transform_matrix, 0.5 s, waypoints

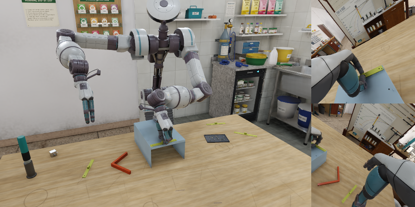R 581 -605 308, 0 0 -100, 100 0 0, 119, tips 21 -13 152, 30 130 154, 6 130 155. L 721 -245 138, 10 -1 -100, -98 -16 -9, 0, tips 25 -47 133, 27 -70 135, 9 -56 78. Base. Camera 1628 -609 752, -88 31 -37, 33 94 -1
right matrix: 0.001 1.000 -0.001 0.581 1.000 -0.001 0.004 -0.605 0.004 -0.001 -1.000 0.308; gripper: 0.119; thumb: 0.021 -0.013 0.152; index: 0.030 0.130 0.154; middle: 0.006 0.130 0.155
left matrix: 0.157 -0.983 0.096 0.721 -0.987 -0.158 -0.009 -0.245 0.024 -0.094 -0.995 0.138; gripper: 0.000; thumb: 0.025 -0.047 0.133; index: 0.027 -0.070 0.135; middle: 0.009 -0.056 0.078
base: 0.000 0.000 0.000

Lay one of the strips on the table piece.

right matrix: 0.000 1.000 0.000 0.582 1.000 0.000 0.004 -0.605 0.004 0.000 -1.000 0.309
left matrix: 0.157 -0.983 0.099 0.720 -0.987 -0.159 -0.007 -0.244 0.022 -0.097 -0.995 0.137; thumb: 0.026 -0.054 0.130; index: 0.029 -0.063 0.132; middle: 0.009 -0.055 0.079
